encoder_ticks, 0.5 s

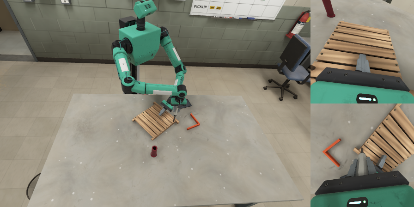R joints 80 29 -83 74 -99 90 -95, 703 -176 173, 0 0 -100, -65 -76 0, 27. L joints 48 5 -69 70 84 -44 131, 580 -217 42, 0 -83 -56, -100 0 0, 0. Torso joints 643. Base. Camera 1141 -926 1127, -46 51 -73, 69 72 8
2961,2373,1108,2893,921,3071,971,27,2594,2099,1264,2850,3001,1544,3542,0,643,0,0,2048

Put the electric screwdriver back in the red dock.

2989,2377,1119,2902,939,3104,974,14,2594,2097,1257,2843,2994,1542,3547,0,643,0,0,2048
